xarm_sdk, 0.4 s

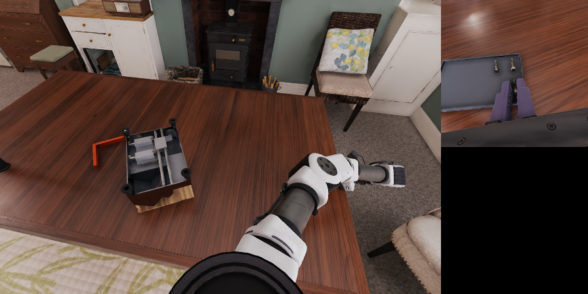R 774 -278 20, 30 77 -57, 95 -27 14, 9. Base. Head 11 48. Camera 247 15 688, 66 13 -74, 19 -98 0
arm.set_servo_cartesian([774.1, -278.4, 20.1, 165.9, -54.3, 85.6])
arm.set_gripper_position(68)
base.move(0.0, 0.0, 0.0)
head.move(10.8, 48.1)

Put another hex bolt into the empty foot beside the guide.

arm.set_servo_cartesian([773.9, -277.5, 24.3, 165.9, -54.3, 85.6])
arm.set_gripper_position(0)
base.move(0.0, -0.1, 0.0)
